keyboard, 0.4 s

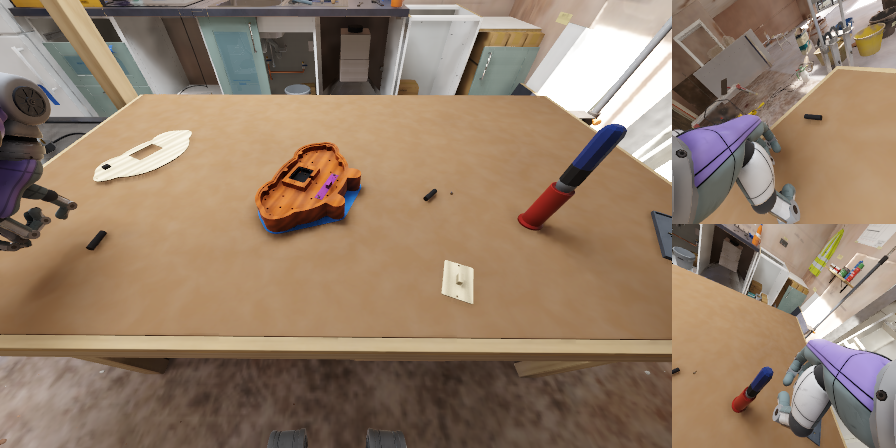R 420 115 276, 0 100 0, 50 0 87, 3, tips 18 34 106, 18 60 108, 7 44 74, -10 40 66. L -529 332 260, -1 100 1, 22 0 97, 33, tips 15 -14 109, 16 -80 110, 6 -44 74, -10 -40 66. Base. Head 0 50. Camera 1147, 0 77 64, 100 0 0

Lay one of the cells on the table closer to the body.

L> d32 f5 w14 k1 q11
